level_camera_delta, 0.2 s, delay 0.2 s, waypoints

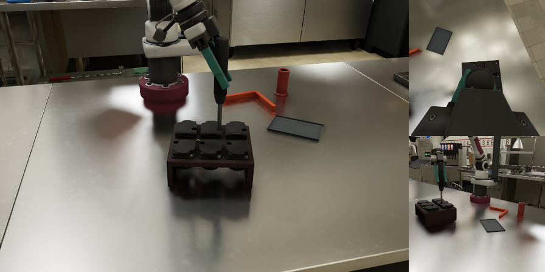R 49 311 775, 48 87 -11, -19 -1 -98, 30. Camera 531, 0 51 86, 100 -1 0

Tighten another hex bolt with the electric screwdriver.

R500506500500500500471
